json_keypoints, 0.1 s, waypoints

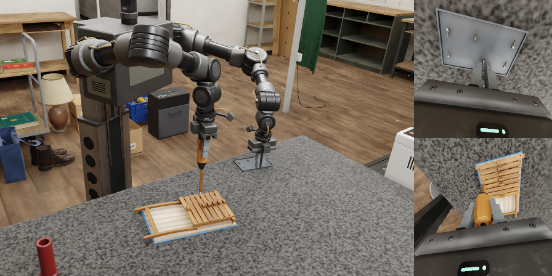R 485 -153 206, -2 -2 -100, 78 -62 0, 31. L 568 202 15, 0 0 -100, 62 78 0, 9. Base. Camera 1051 -1158 829, -43 79 -44, 86 50 5
{"right": {"points": [487.2, -150.4, 325.7, 465.2, -137.3, 205.7, 505.5, -169.3, 205.8]}, "left": {"points": [567.9, 202.2, 135.0, 576.5, 213.5, 15.0, 558.6, 190.9, 15.0]}, "base": [0.0, 0.0, 0.000]}

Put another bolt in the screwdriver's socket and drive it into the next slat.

{"right": {"points": [488.1, -150.2, 325.5, 478.7, -147.5, 205.5, 494.3, -160.0, 205.7]}, "left": {"points": [567.8, 201.7, 134.0, 576.9, 213.7, 14.0, 558.7, 190.6, 13.9]}}
